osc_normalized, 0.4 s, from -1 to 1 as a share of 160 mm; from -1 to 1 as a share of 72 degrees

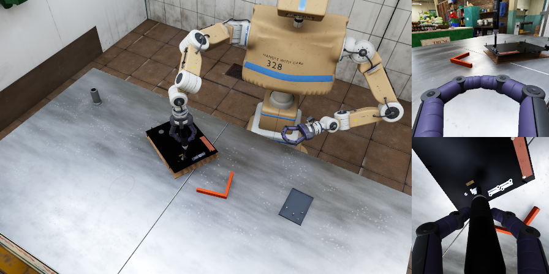R 514 -363 170, 1 6 -100, -31 95 5, 22, tips 0 -19 145, 0 20 146. L 340 36 106, 57 -82 -3, -82 -57 0, 0, tips 0 6 130, 0 -4 130. Base. Camera 1410 -16 1270, -64 -18 -75, -27 96 0

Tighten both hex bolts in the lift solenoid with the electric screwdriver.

[0.000, 0.000, 0.000, 0.000, 0.000, 0.000, 0.88, 0.000, 0.000, 0.000, 0.000, 0.000, 0.000, 0.000, 0.000, 0.000, 0.000, 0.000, 0.000, 1.00, 0.000, 0.000, 0.000, 0.000, 0.000, 0.000, 0.000, 0.000, 0.000]
